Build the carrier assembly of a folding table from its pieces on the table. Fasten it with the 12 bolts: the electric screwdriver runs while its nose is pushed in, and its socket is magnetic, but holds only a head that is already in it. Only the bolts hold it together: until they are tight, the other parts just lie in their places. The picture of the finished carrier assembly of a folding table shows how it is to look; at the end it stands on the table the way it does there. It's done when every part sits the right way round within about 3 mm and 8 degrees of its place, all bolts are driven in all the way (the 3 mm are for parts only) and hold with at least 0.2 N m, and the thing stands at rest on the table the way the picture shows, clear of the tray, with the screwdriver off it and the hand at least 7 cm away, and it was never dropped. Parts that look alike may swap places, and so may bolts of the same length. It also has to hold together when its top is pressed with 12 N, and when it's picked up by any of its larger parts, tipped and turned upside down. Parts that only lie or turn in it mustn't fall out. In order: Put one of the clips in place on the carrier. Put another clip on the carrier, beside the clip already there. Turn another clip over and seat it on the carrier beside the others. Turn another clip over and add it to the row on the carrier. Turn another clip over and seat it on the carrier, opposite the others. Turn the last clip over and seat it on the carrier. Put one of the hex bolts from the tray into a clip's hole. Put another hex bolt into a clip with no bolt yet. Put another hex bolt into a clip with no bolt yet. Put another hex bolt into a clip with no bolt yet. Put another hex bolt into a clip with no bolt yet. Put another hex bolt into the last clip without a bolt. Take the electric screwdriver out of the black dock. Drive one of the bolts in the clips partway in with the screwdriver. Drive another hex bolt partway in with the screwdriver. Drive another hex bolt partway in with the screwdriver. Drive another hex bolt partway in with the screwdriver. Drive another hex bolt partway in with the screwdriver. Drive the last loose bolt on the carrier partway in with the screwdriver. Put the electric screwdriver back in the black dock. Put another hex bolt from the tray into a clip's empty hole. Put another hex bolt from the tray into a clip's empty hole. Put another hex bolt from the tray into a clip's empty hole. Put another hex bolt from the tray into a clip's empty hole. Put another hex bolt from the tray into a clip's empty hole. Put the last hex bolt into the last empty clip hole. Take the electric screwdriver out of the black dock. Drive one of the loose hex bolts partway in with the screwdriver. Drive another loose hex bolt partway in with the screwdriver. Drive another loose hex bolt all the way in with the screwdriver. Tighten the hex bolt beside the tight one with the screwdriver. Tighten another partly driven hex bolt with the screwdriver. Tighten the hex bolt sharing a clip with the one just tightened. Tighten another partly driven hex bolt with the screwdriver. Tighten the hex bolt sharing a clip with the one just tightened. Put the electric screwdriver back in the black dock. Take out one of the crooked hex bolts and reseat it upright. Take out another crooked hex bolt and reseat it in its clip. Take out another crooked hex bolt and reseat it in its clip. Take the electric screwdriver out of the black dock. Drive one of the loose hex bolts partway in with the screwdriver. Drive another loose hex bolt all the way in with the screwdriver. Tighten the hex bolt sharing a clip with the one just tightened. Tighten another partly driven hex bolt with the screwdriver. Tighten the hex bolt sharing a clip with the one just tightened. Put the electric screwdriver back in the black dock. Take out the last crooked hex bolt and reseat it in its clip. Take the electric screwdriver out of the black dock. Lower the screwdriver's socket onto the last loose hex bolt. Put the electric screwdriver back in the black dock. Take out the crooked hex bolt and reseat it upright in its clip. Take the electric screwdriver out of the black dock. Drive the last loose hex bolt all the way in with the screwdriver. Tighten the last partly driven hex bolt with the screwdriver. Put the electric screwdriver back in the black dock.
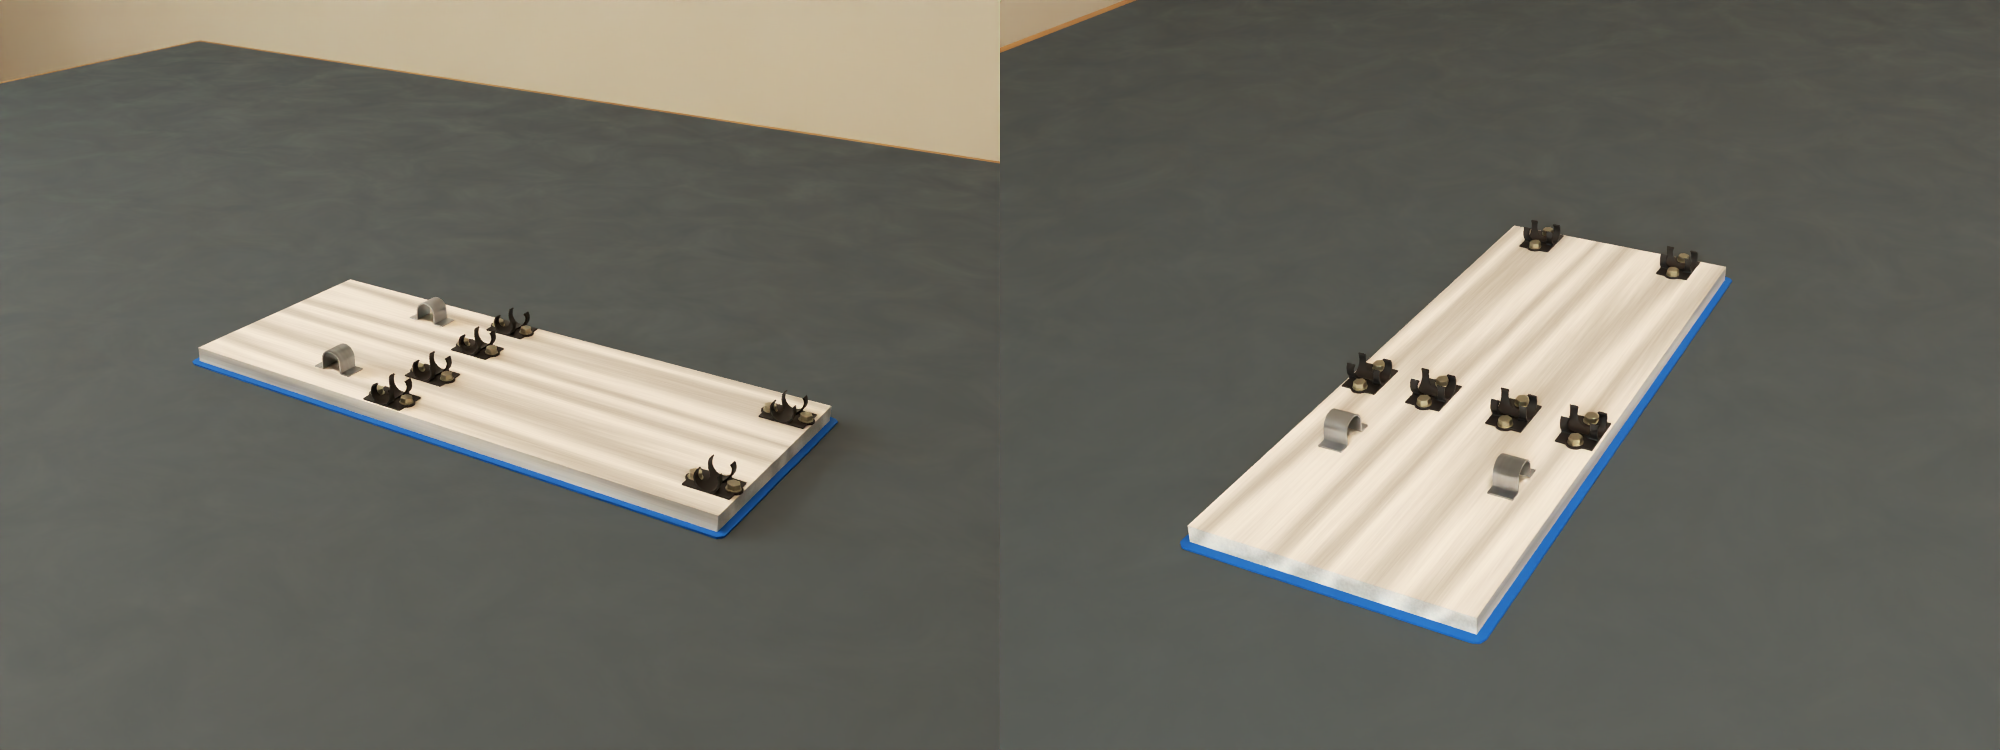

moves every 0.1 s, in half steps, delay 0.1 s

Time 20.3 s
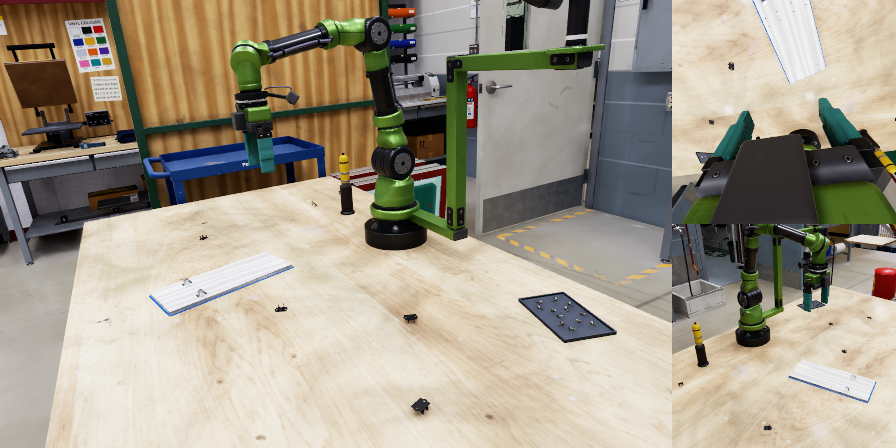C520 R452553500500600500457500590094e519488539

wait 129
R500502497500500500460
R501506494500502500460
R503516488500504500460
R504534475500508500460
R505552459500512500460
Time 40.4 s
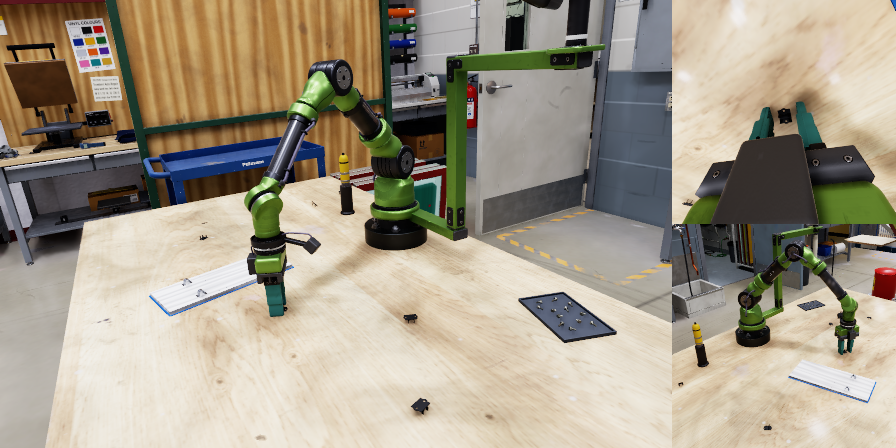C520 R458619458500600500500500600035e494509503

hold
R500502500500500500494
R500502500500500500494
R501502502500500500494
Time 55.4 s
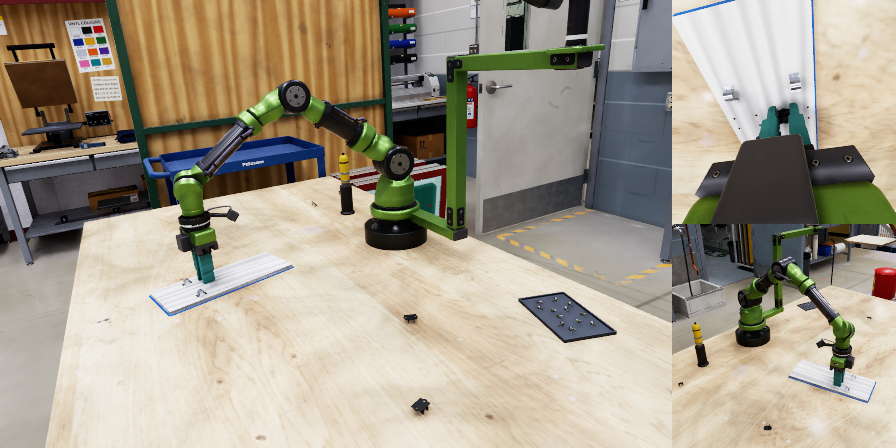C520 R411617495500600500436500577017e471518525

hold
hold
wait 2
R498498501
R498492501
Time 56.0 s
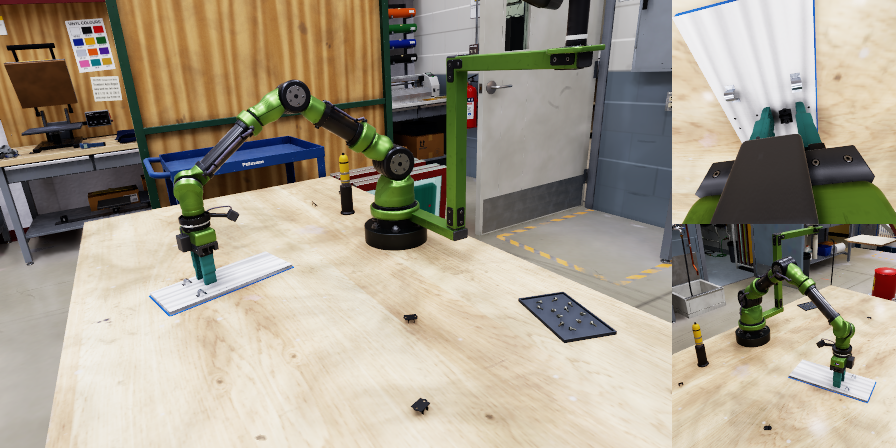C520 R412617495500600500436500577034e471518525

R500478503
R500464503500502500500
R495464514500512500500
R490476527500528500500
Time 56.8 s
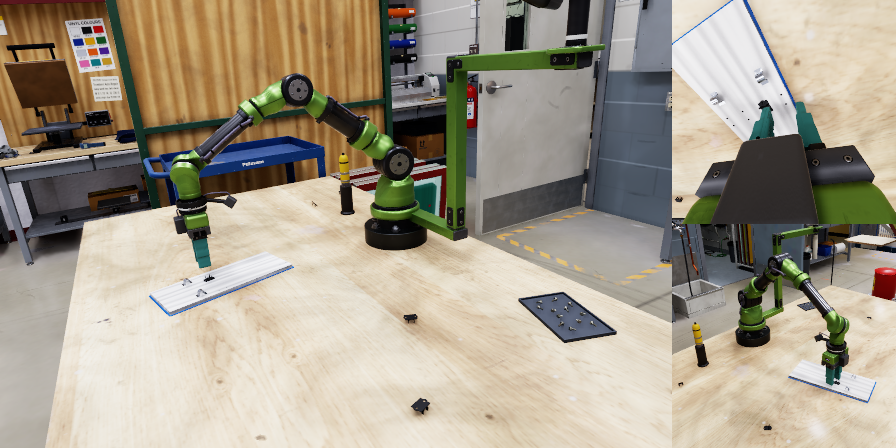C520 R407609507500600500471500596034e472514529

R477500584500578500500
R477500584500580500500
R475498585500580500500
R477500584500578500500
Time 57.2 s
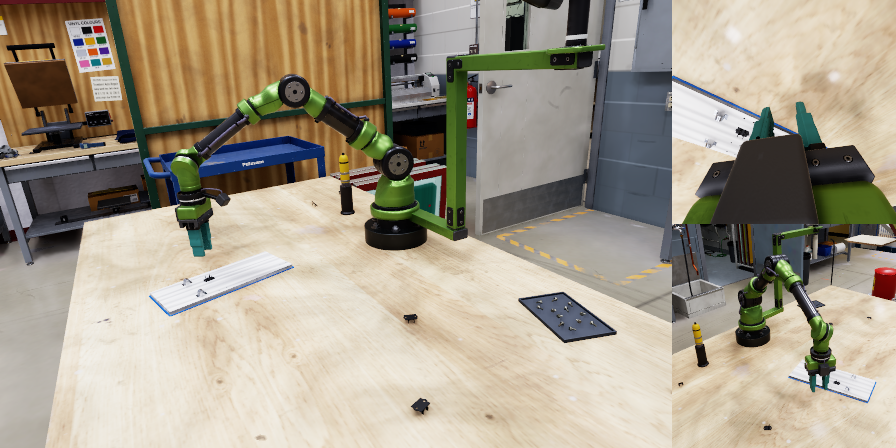C520 R402609525500600500529500596034e471516533

R478500585500578500500
R479500584500580500500
R479498584500580500500
R480500581500578500500
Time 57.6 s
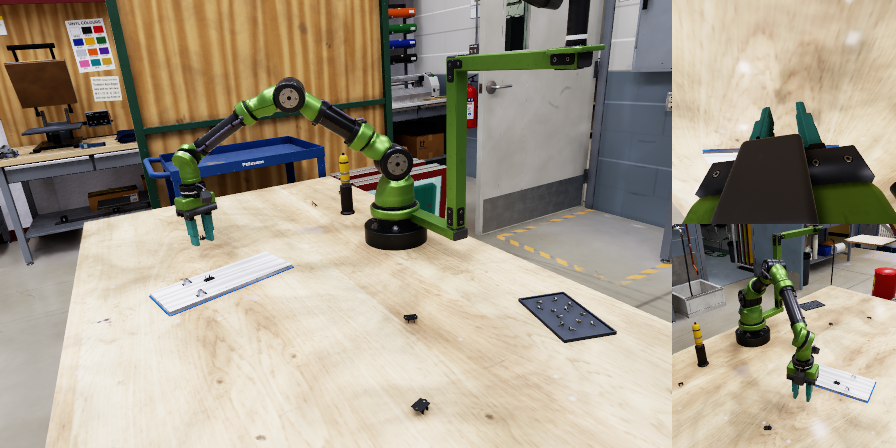C520 R398609543500600499578500563034e467519537

R479498580501578502500
R479500580503580500500
R481500580500578500500
R482498577500576500500
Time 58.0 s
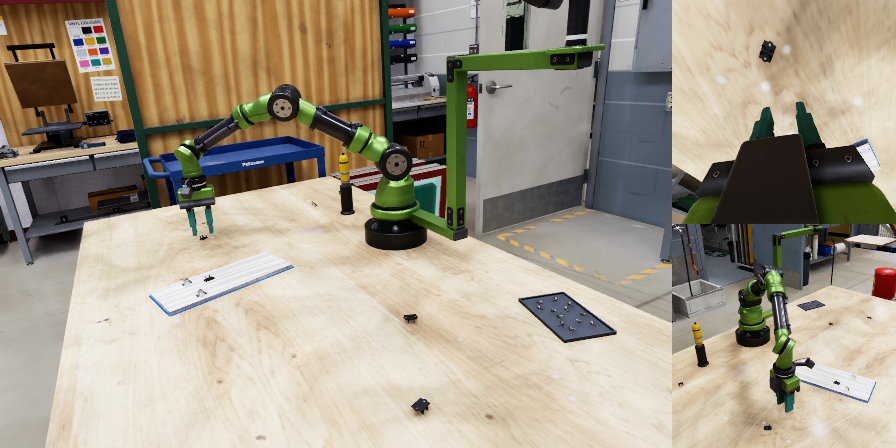C520 R393609560500600500600500509034e463525542

R483498569500568500500
R487504554500554500500
R491512536501534502500
R496522518501516502500
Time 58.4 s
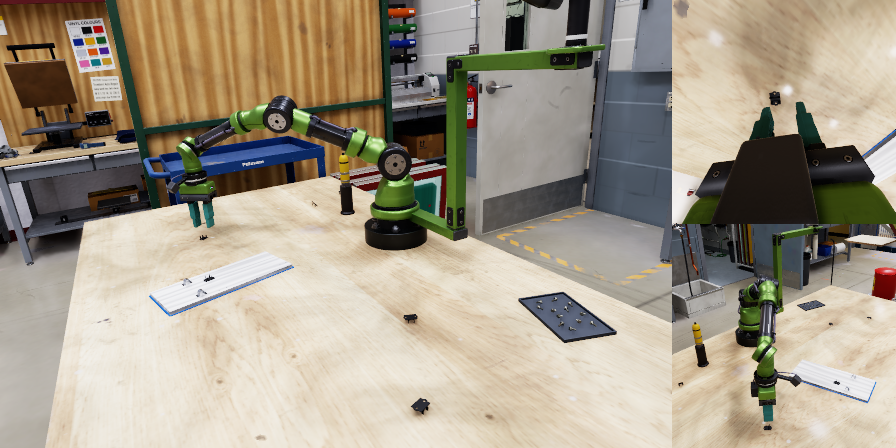C520 R390609574501600499593499464034e460531547

R497522507
R500518500
R500510500500500500500
R500504500
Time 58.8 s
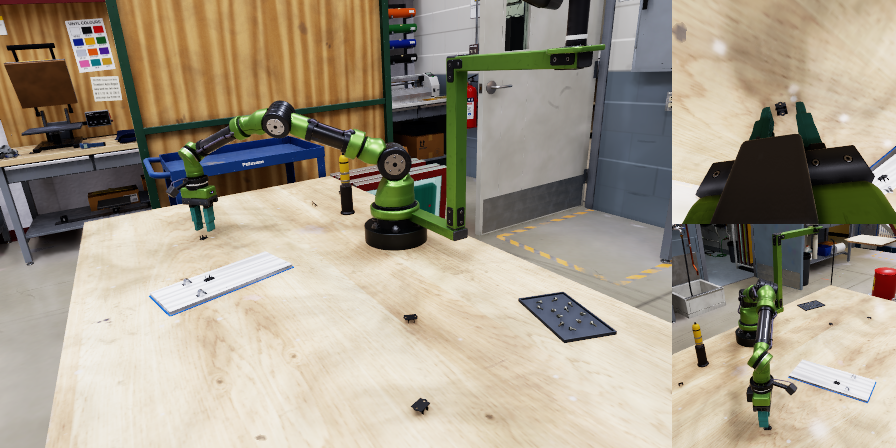C520 R390613575500600500592500460034e459533547

hold
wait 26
R499502498
R497504500
R496508501500498500500
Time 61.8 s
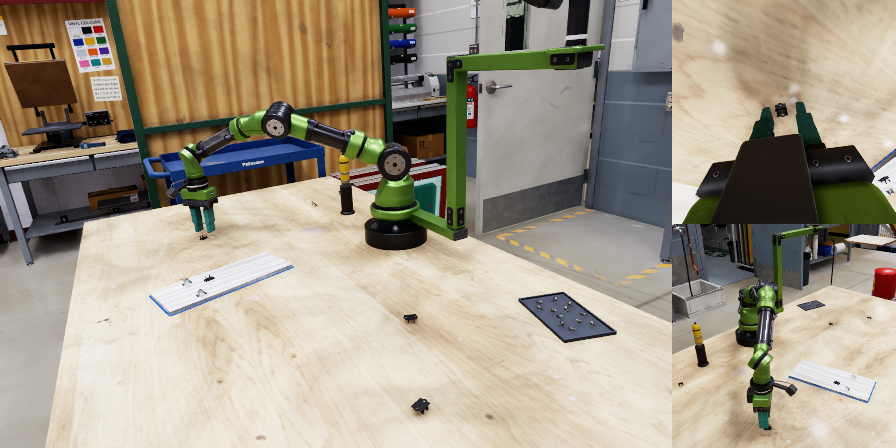C520 R389614575500600500592500460034e459533548

R493512500500496500500
R493516500
R496516501500498500500
R498514501
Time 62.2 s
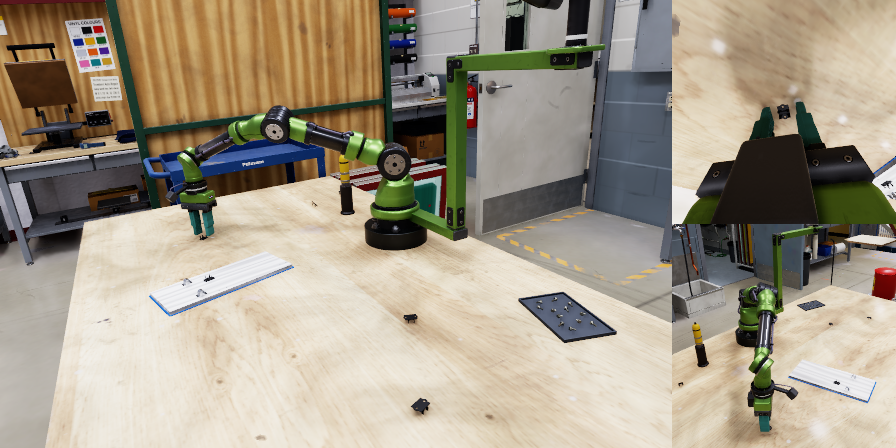C520 R388617575500600500592500462034e458536548

R500514500
R500512500
R500508500
R500504500
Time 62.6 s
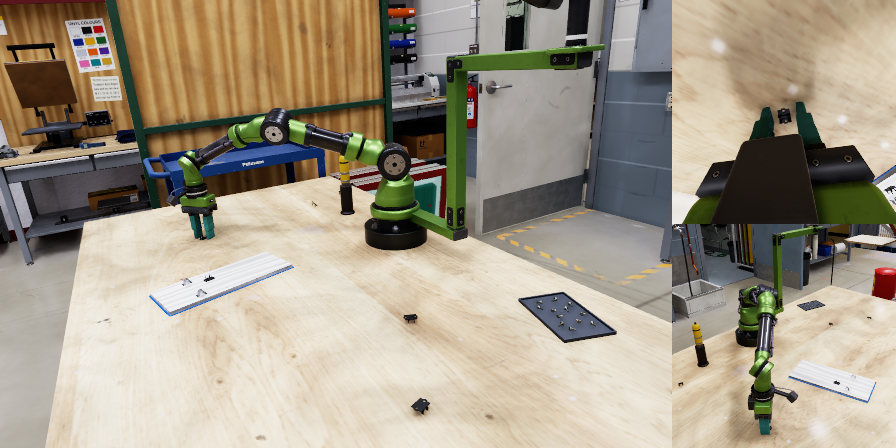C520 R388619575500600500593500462034e457537548

R500504500
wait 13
R500504500500500500494
hold
hold
hold
hold
R500504500500500500494
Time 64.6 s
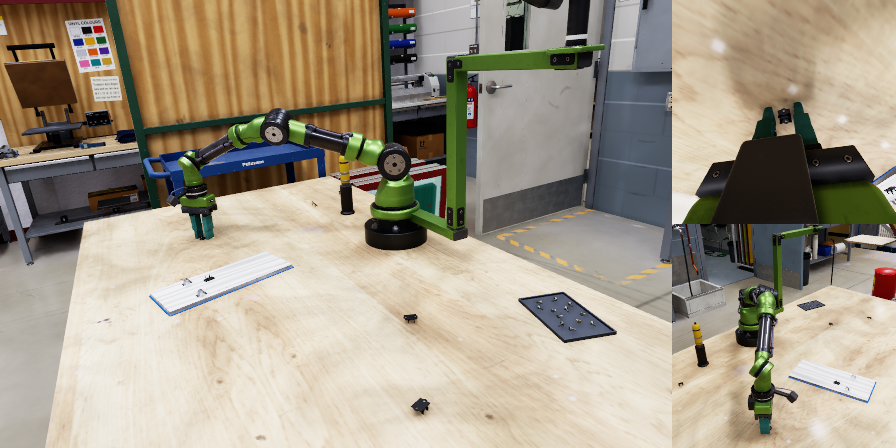C520 R388619575500600500593500462027e457537548

hold
R502504499500500500494
hold
R502504499500500500494
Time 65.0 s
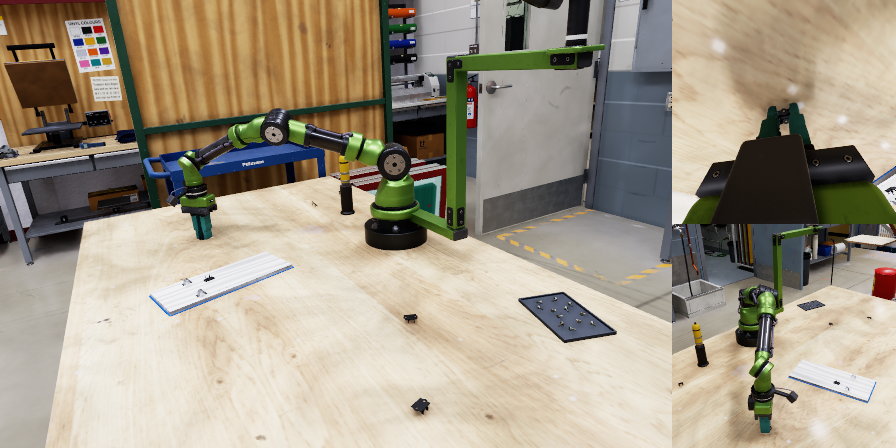C520 R388619575500600500593500462017e457537548

hold
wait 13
R500498500
R502490499
R500476497500498500500
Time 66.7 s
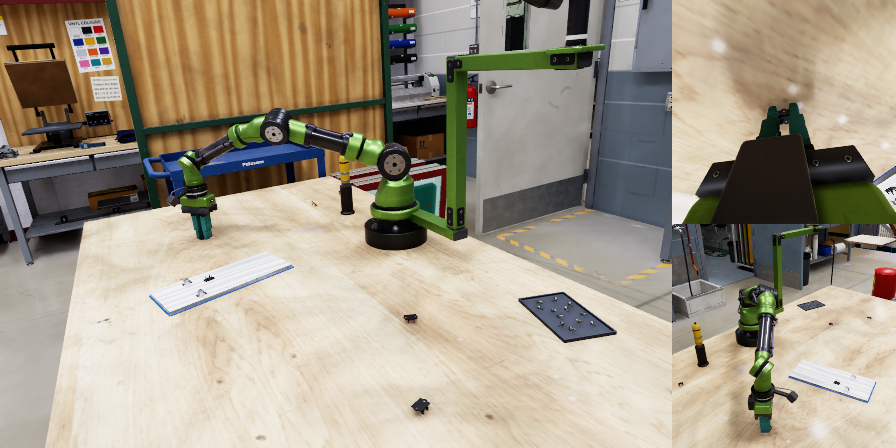C520 R388618575500600500593500462017e457537548

R501468492500494500500
R505474479500480500500
R512484462500466500500
R518492440500448500500
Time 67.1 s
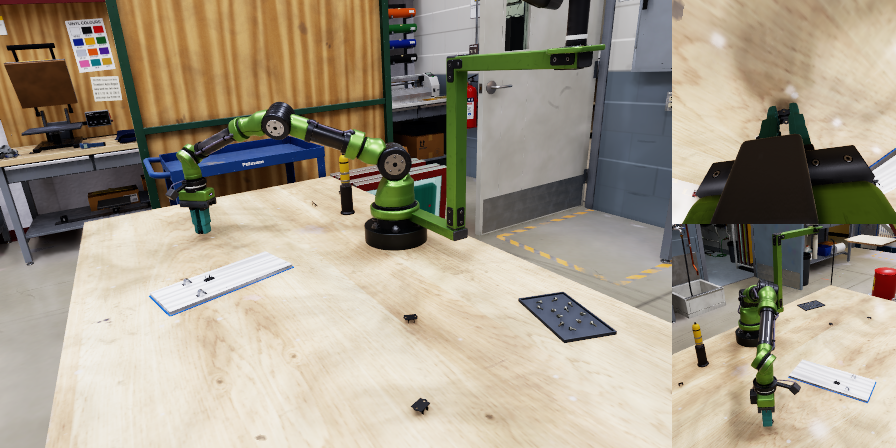C520 R389613571500600500597500475017e459532546

R520494426500434500500
R522494415500428497500
R523494409500426497500
R523494409500424500500
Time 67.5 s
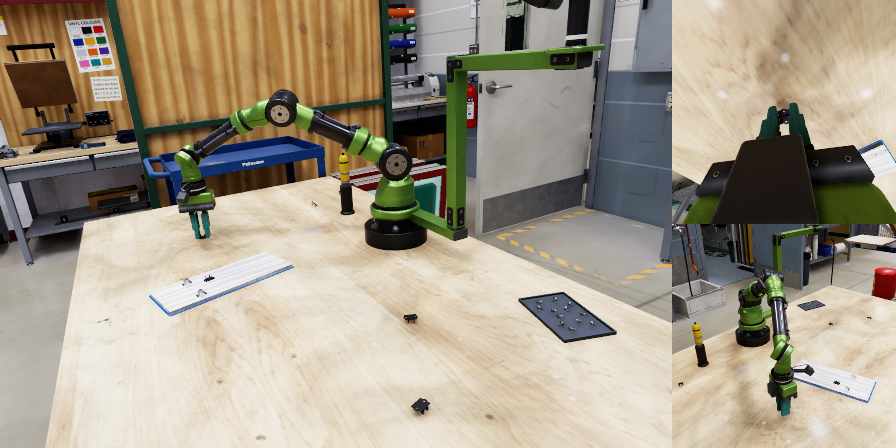C520 R394612553500600500596500527017e464523538

R524494411500422500500
R526494410500422500500
R526496407500424500500
R525496408500424500500
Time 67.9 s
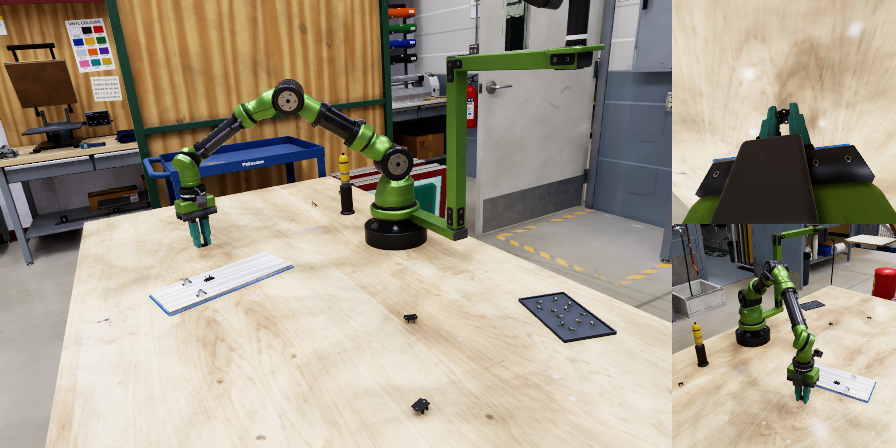C520 R400611534499600500566500575017e469517533

R525496408499424498500
R526496407499424498500
R529496407500424500500
R526494407500424500500
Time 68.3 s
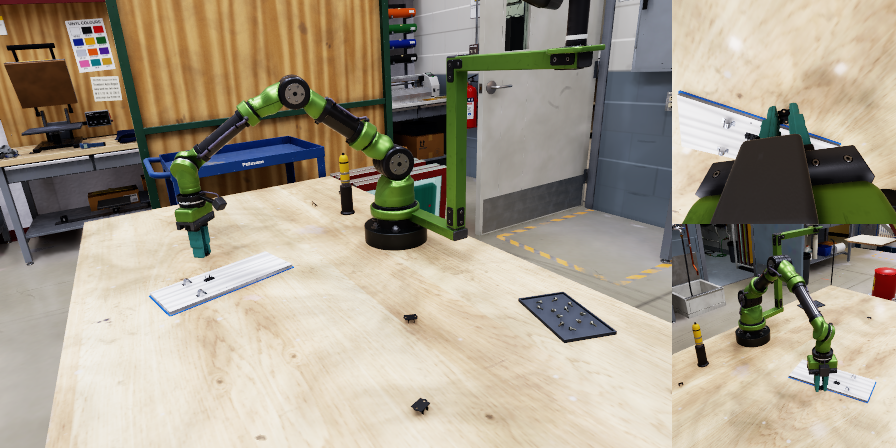C520 R405610514500600500515500599017e472515528

R525494405500424500500
R526496407500424500500
R529496410500428500500
R525496422500436500500
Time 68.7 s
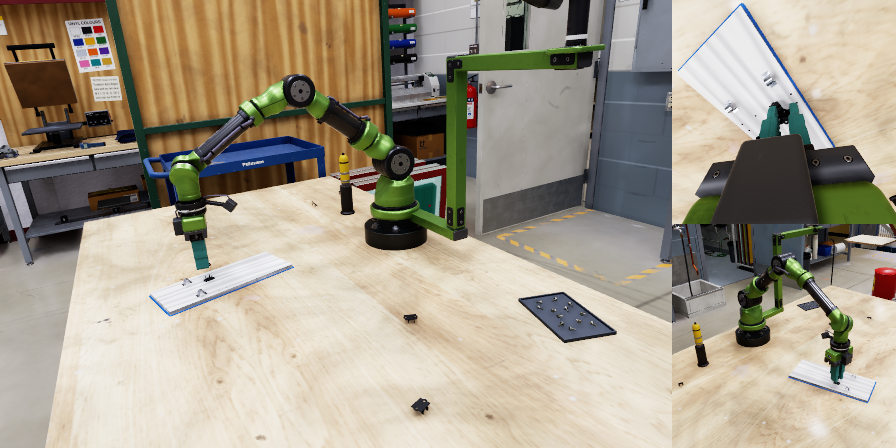C520 R411609494500600500460500592017e474515522

R520498439500448500500
R513504461500468500500
R508512480500484500500
R504514492
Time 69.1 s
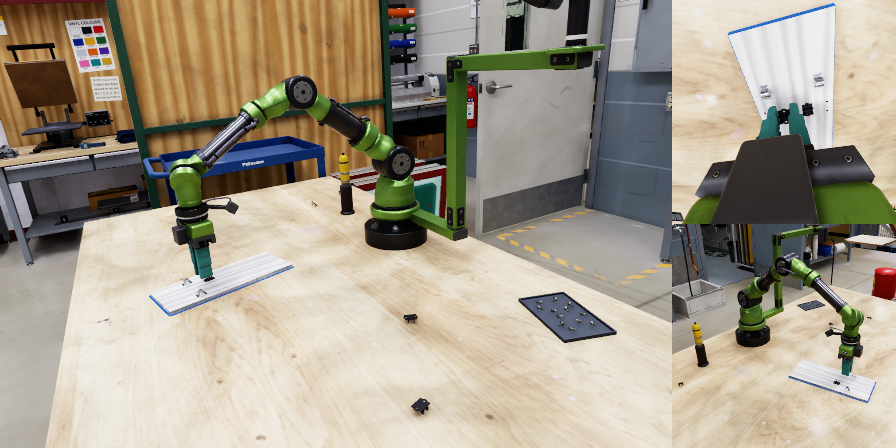C520 R414609485500600500437500578017e474516519

R502512499
hold
hold
R498500501
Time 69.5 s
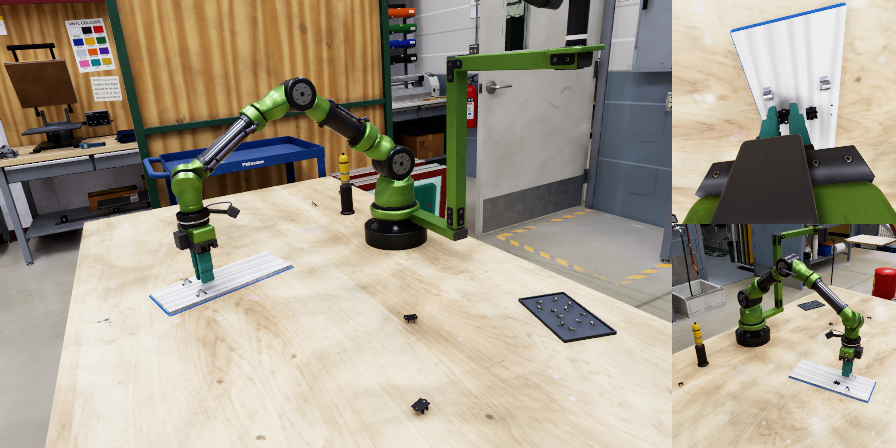C520 R414611484500600500437500577017e474517519

hold
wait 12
R503502500
R505504504
R509510509
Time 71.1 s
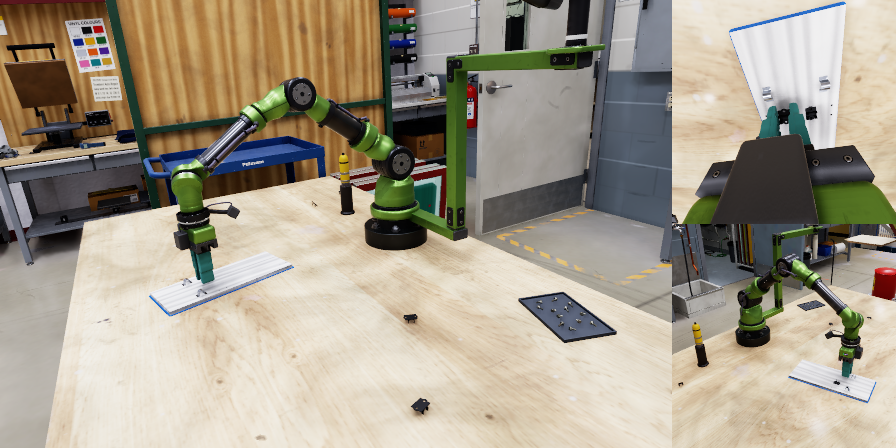C520 R415612485500600500437500577017e474517519

R513514511
R514516509
R511516509
R507512507
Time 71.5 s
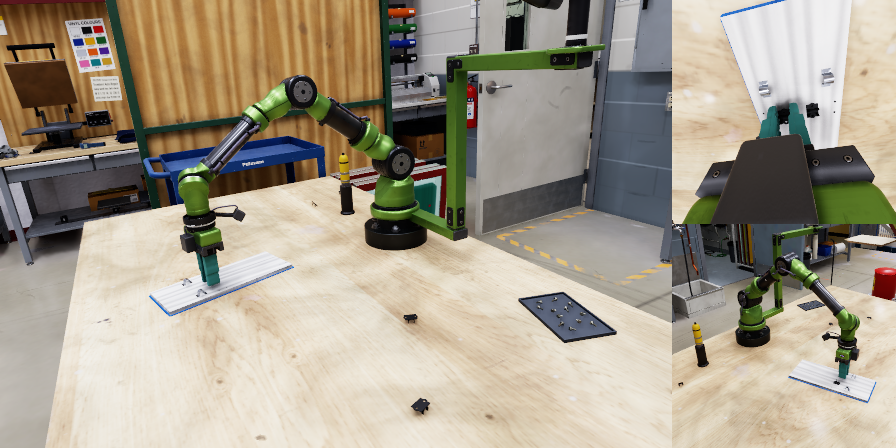C520 R417615487500600500437500577017e475516520

R504508505
R501506502
R500508500
R500506500
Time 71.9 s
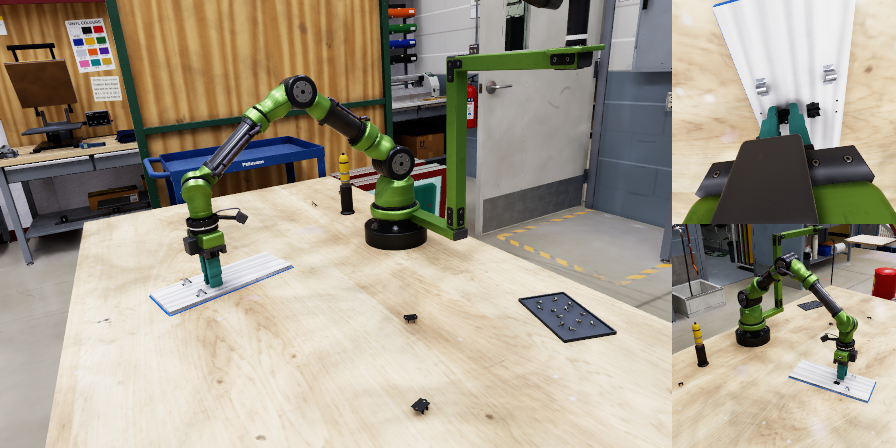C520 R418616487500600500437500577017e474516520

hold
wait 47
R500502500500500500517
hold
hold
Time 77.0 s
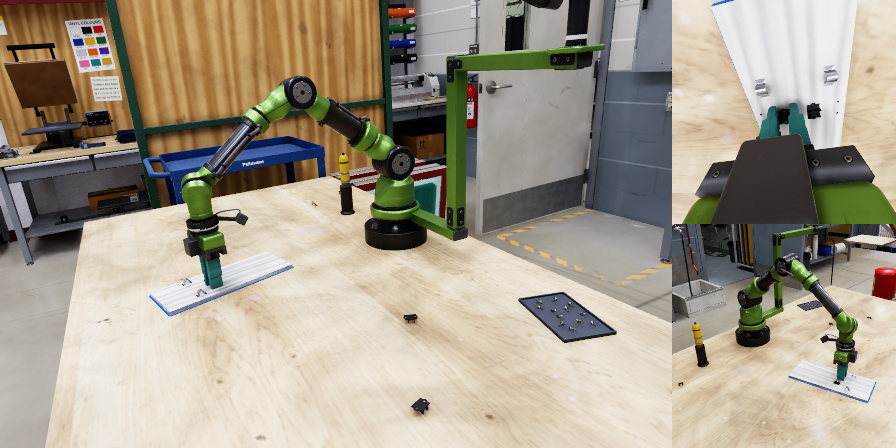C520 R418617487500600500437500577018e474516520

hold
hold
R502496499
R502490499
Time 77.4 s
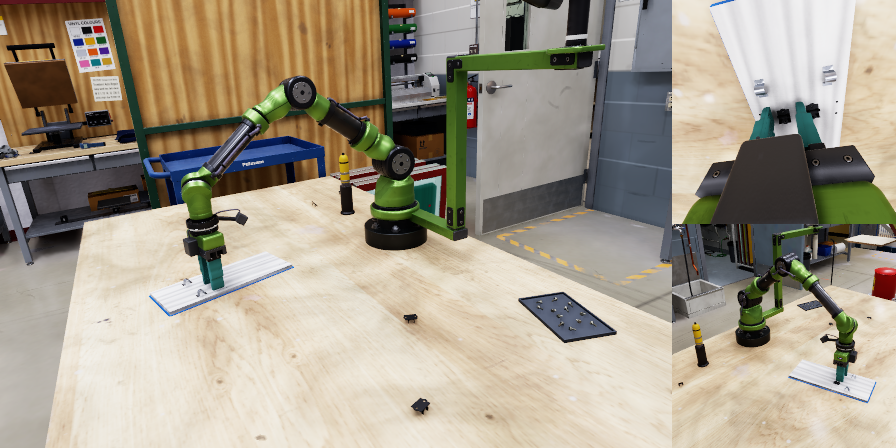C520 R418617488500600500437500577034e474516520

R502478499
R503468498
R513468493500502500500
R525478484500504500500
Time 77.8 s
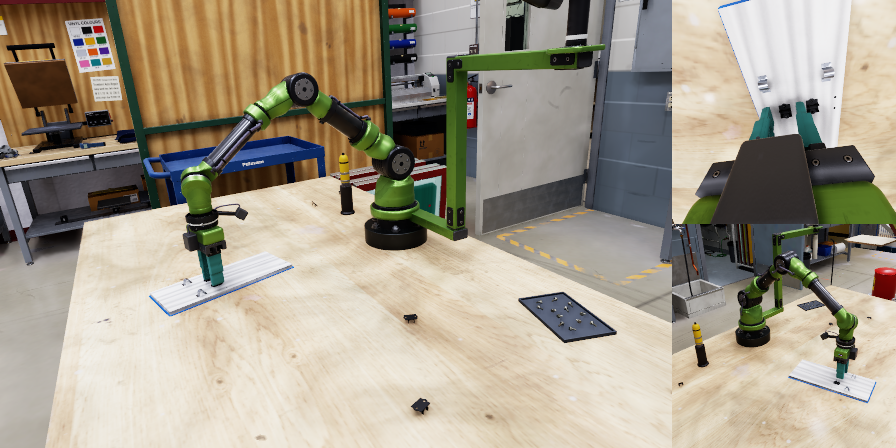C520 R418611487499600500437500577034e477513521

R548488470500510500500
R566492458500514500500
R577496449500514500500
R585498446499516498500
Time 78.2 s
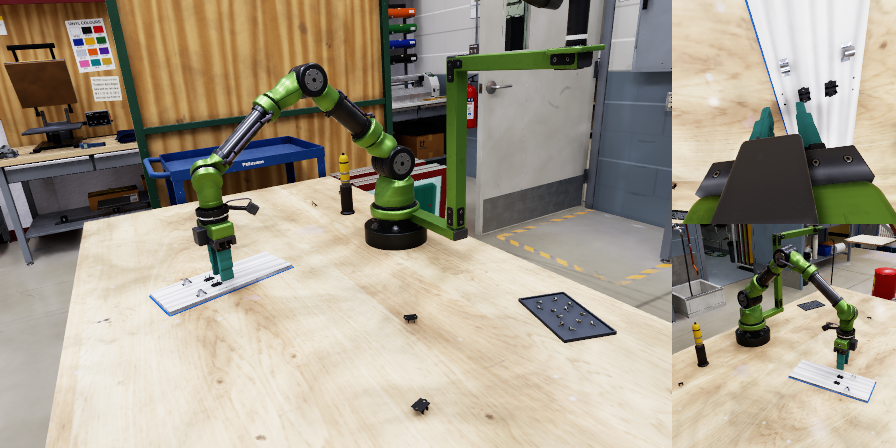C520 R430609480499600500443500582034e484508517

R587496447499516498500
R587496447500516500500
R589496448500516500500
R590498450500516500500
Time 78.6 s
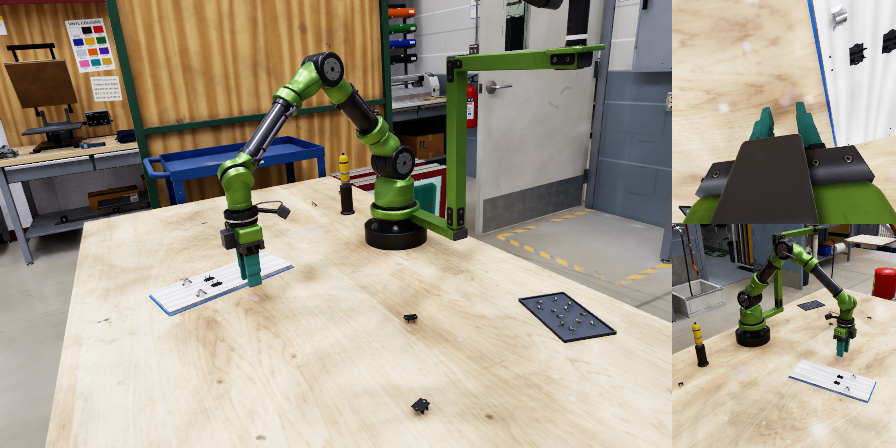C520 R448608468499600500453500588034e494504513

R589498453500518500500
R589496453499518498500
R589496456499516498500
R592498456502516499500
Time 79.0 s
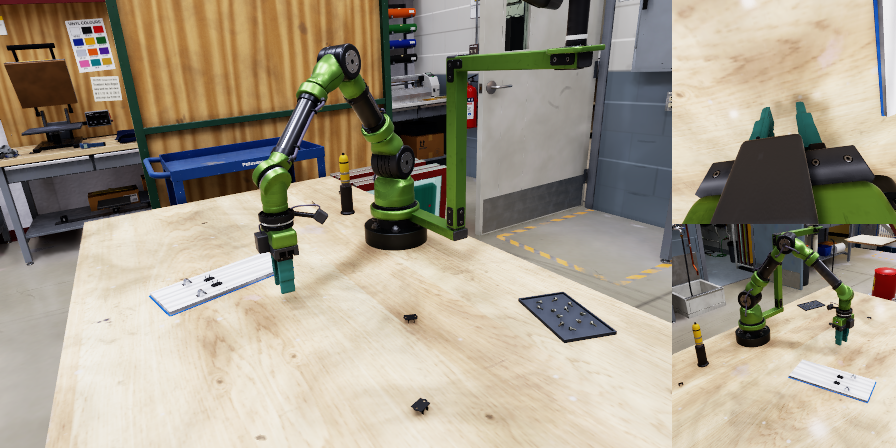C520 R468607458500600500465500594034e503501509

R591498459500516500500
R592498460499516498500
R593498462499516498500
R593498462500516500500
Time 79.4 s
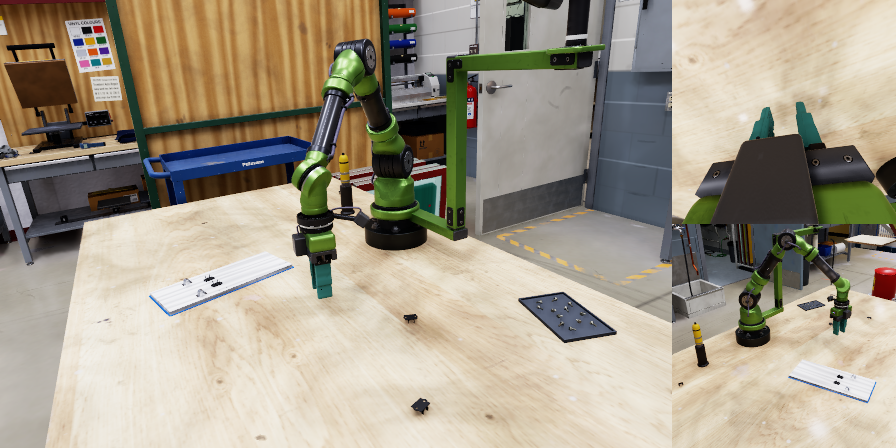C520 R487607450500600500476500597034e511500505

R593498465500516500500
R594498466499516498500
R593498468499516498500
R588498471500516500500
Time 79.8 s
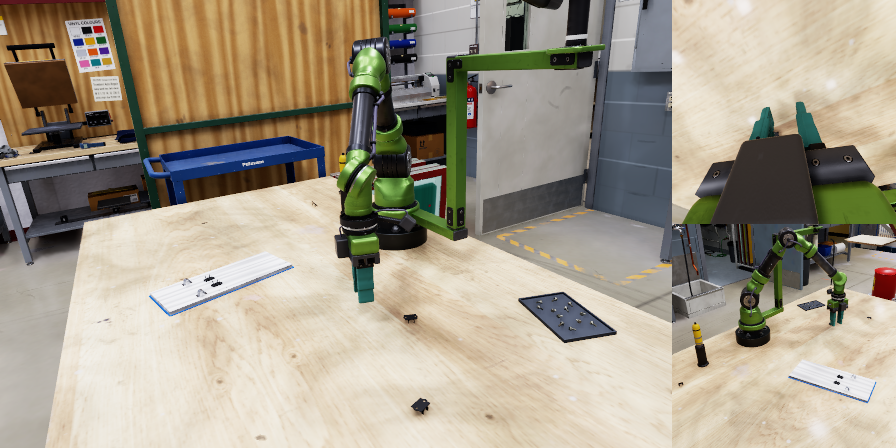C520 R508607442500600500488500599034e519501502

R574500479500514500500e515506487
R557504483500510500500
R532512489e496510488
R516522495499502498500
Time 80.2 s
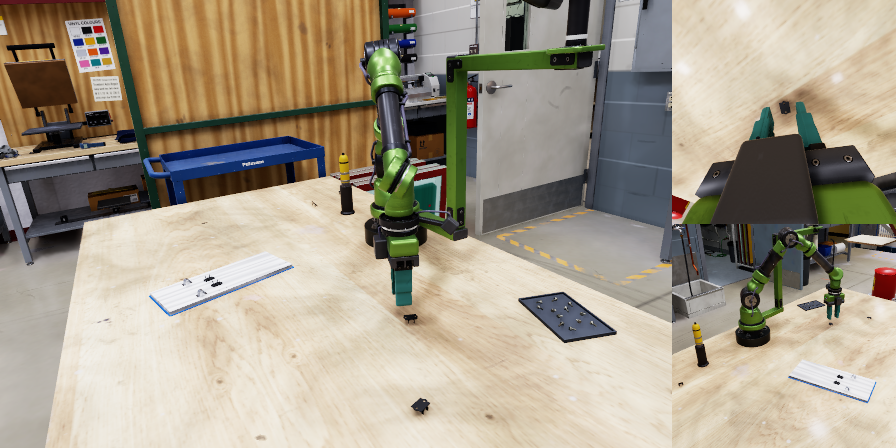C520 R522607438499600500497500600034e522502499

R503522498
R500516500
R500508500
hold
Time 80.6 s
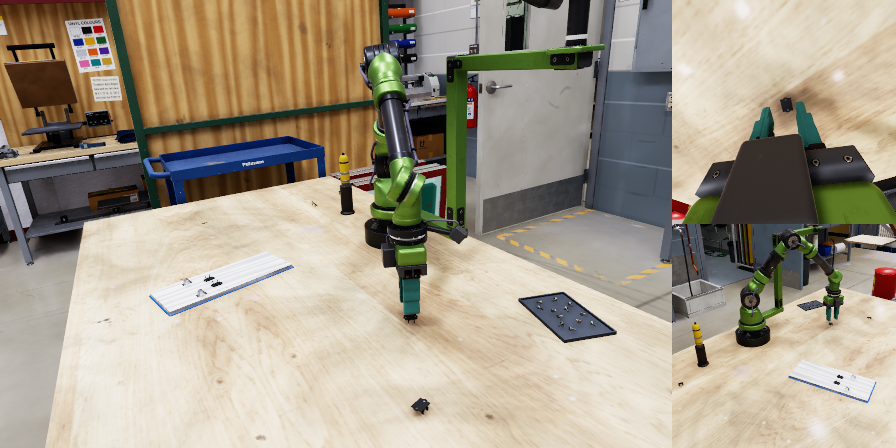C520 R523611437500600500498500600034e521504497

hold
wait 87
R500500500501500502500
hold
R500502500499500508500
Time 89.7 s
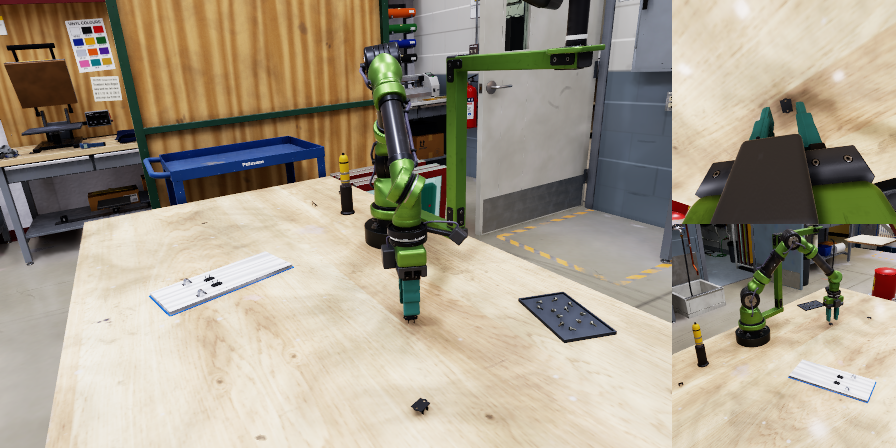C520 R523611437499600500498500600034e522504497

R498502501499500516500
R498502501500498524500
R498500501501498532500
R501502502500498534500
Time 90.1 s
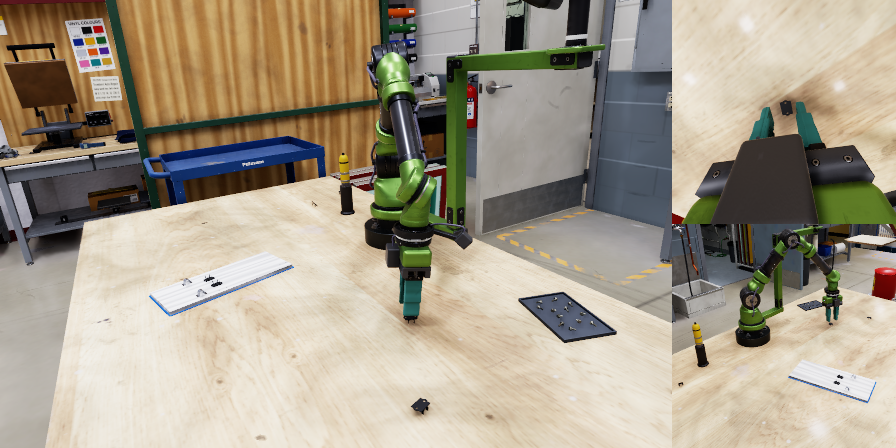C520 R523612438486599500497500600034e529504496

R501502502499498536500
R501502502497498537500
R501502502497498537500
R500502500499498536500
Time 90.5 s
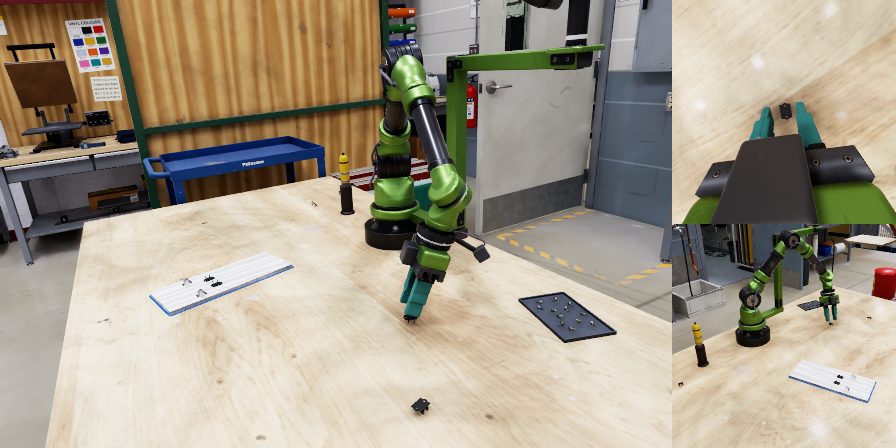C520 R523612438461592498495500600034e531506493

R500502500499498536500
R500502500498498531500
R500502500497500527500
R501504502498500521500
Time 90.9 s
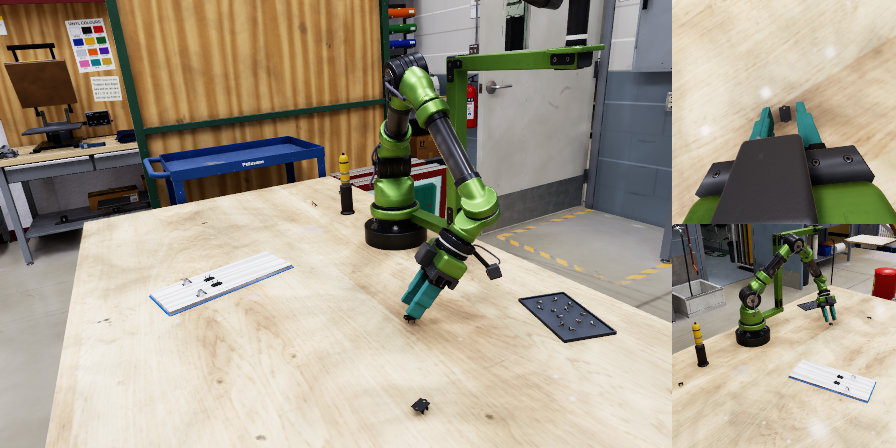C520 R523612438440580497494500600034e532512487

R501508502499500513500
R500512500
R500516500
R500516500
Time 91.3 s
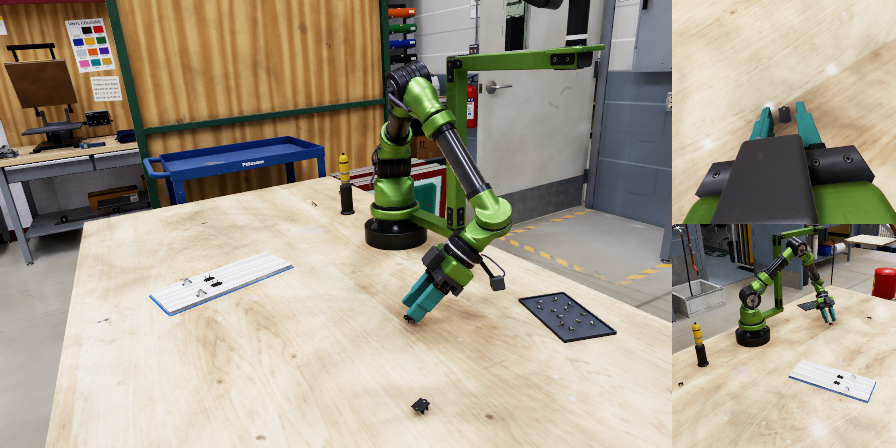C520 R523614438433575497495500600034e532515485

R500512500
R500508500
hold
R500504500
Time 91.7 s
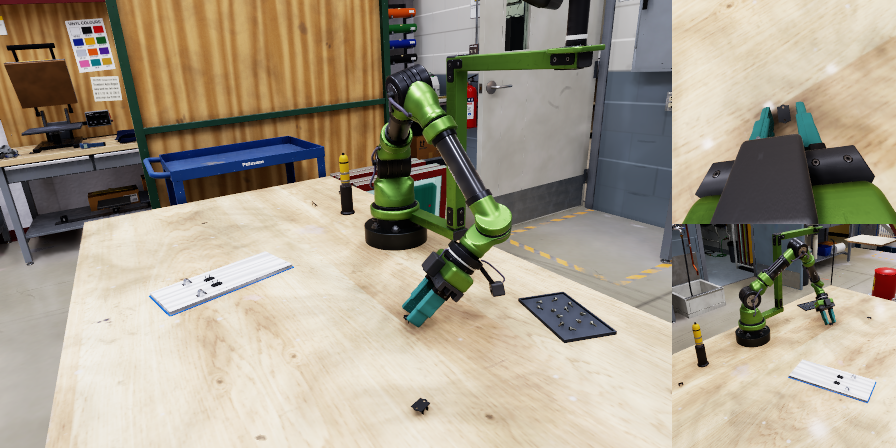C520 R523616438433574496495500600034e532516484

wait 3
R500504500500500500500
hold
hold
Re490504497
hold
hold
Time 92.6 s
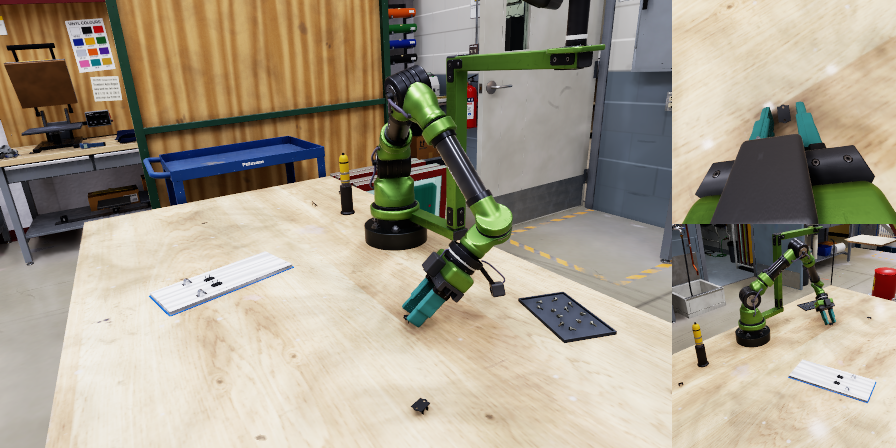C520 R523616438433574496495500600034e531516483

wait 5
R500504500500500500494
hold
hold
hold
R500504500502500499494
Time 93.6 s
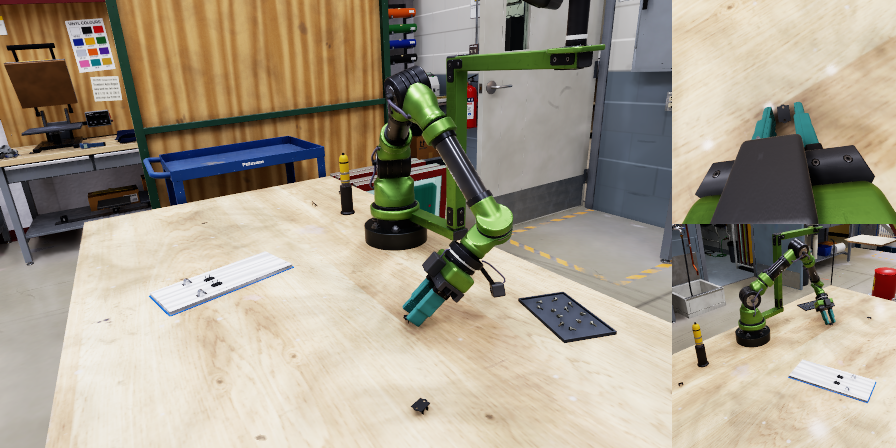C520 R523616438433574496495500600029e532516483

hold
R498504501500500500494
hold
R500504503502500499494
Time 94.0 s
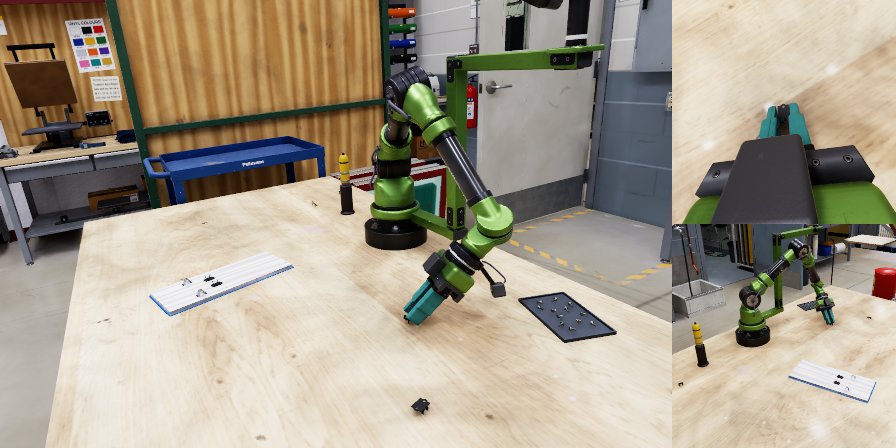C520 R523616438433574496494500600017e532517483

hold
R500504503500500500494
hold
hold
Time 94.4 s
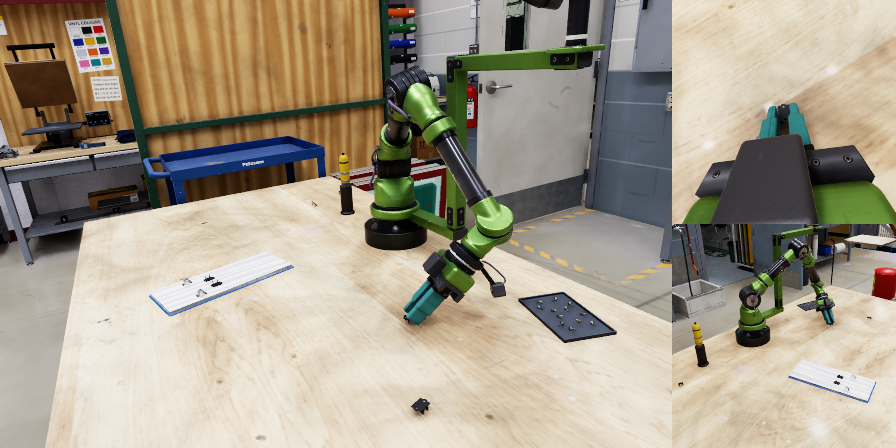C520 R523616438433574496494500600017e532517483

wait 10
R500498503
R500492503e487496502
R497474500
R496460501500502497500
R489458505500506493500
